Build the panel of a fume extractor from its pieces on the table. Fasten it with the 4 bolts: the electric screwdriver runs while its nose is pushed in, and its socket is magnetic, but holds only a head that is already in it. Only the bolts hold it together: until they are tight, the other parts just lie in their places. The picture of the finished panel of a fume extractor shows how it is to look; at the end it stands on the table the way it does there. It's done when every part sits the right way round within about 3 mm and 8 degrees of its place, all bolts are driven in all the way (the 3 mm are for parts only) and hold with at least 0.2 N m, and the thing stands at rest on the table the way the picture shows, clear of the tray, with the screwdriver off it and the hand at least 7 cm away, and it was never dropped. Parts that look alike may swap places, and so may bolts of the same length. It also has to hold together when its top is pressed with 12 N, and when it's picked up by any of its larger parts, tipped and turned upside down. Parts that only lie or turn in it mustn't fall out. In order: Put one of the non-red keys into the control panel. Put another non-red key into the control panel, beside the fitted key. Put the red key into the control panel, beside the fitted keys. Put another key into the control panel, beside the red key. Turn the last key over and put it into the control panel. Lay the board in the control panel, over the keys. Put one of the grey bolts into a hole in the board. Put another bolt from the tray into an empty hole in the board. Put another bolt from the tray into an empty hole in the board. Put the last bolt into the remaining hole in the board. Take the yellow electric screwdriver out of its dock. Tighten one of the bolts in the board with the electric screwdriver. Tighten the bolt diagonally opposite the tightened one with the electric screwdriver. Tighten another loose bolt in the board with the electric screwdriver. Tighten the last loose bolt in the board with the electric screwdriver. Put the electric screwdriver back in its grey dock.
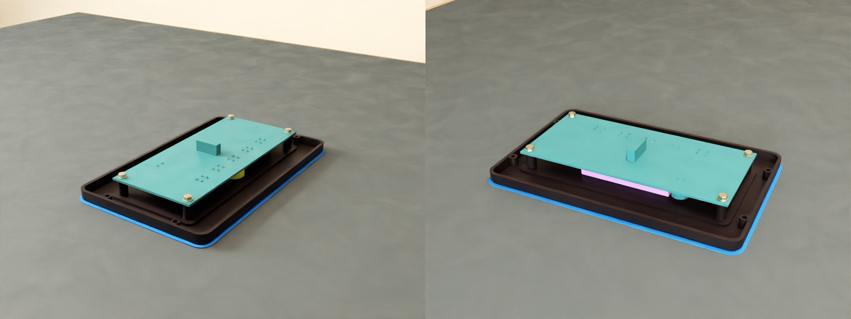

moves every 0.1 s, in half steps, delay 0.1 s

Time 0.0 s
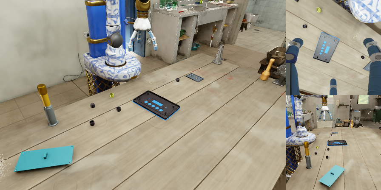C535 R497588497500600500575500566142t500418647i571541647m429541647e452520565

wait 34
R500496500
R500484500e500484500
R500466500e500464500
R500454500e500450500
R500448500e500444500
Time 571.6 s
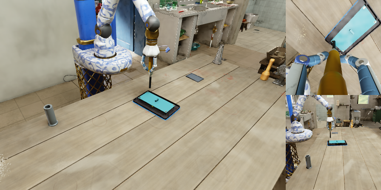C535 R511620493502600503452504413021t500480646i510517645m485507645e465510541

R497498505501500502500
hold
hold
hold
hold
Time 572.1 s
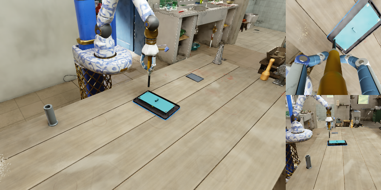C535 R510619495501600503451504413021t500480646i510517645m485507645e464509542

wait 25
Ri468468466
hold
hold
hold
hold
hold
hold
hold
hold
hold
hold
hold
hold
hold
hold
hold
hold
hold
R500500500
R500504500
R500510498
R499518498
R499522498
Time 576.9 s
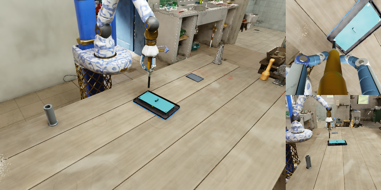C535 R510621495501600503451504413021t500480646i510517645m485507645e465510542

R498520500
R498516500
R498512500
R500508500i469468465
hold
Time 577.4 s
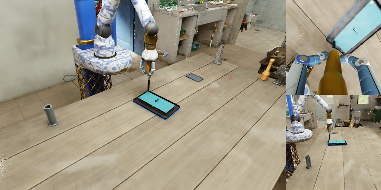C535 R510626495501600503451504413021t500480646i510517645m485507645e468511540

R500502502t500533478
R500504502
R500504500
R500504500
R500506500i469468466
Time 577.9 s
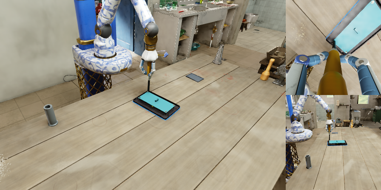C535 R510628495501600503451504413021t500480646i510516645m485507645e469512539

R498508500
R498508500
R500508500
R500508500
R500508502
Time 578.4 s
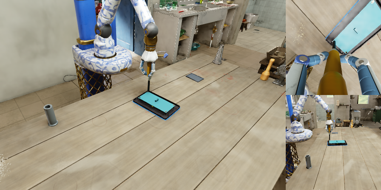C535 R510628495502600503451504413021t500480646i510517645m486507645e469512539

R500508502
hold
hold
R500504500
hold
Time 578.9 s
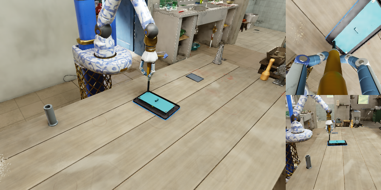C535 R510629495501600503451503413021t500480646i510517645m485506645e469512539

hold
hold
Ri469467466m536480468
hold
hold
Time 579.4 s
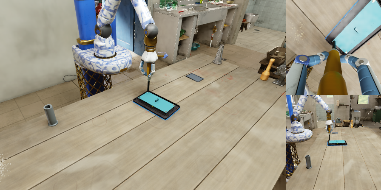C535 R510629495501600503451503413021t500480646i510517645m485506645e469512539

R502508500
R502512500
R502514500
R502516500
R502520500
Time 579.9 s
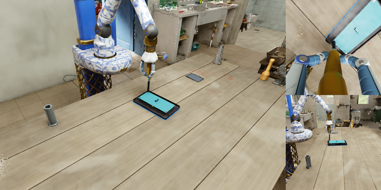C535 R510630495501600503451503413021t500480646i510516645m485506645e470513538

R502524500i468470467m537481467
R502528500
R502530500
Rt500533479
hold
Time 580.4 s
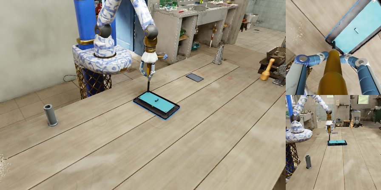C535 R510630495501600503452503413021t500480646i509517645m485506645e470513538

R501530502
R500532502
hold
hold
hold
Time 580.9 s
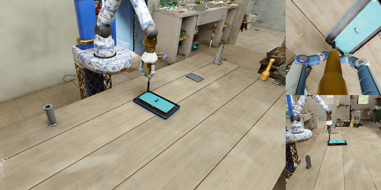C535 R510630495502600503452504413021t500480646i509517645m485506645e470513538

hold
hold
hold
hold
hold
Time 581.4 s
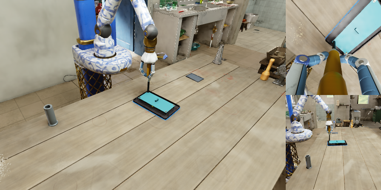C535 R510631495501600503452503412021t500480646i509517645m486507645e470513538

hold
hold
hold
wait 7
R500520500
R500510502
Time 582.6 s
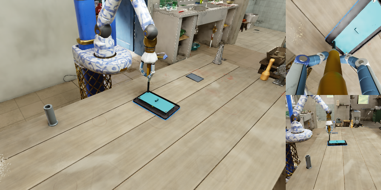C535 R510631495502600503452503413021t500480646i509517645m485506645e470513538

R501500502
R501494502
R501494502
Ri468470466
R500500500502496500500
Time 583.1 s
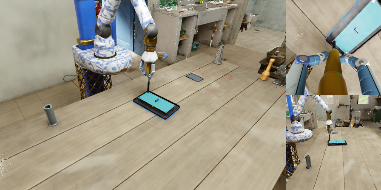C535 R510629495501600503451503413021t500480646i509517645m485507645e469512539

R500500500502492500500m537480466
hold
R500498502
R500492502
R500482500
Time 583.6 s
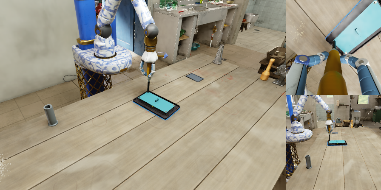C535 R510629495501600503455503411021t500480646i509517645m485506645e469512539

R500482500
hold
hold
hold
hold
hold
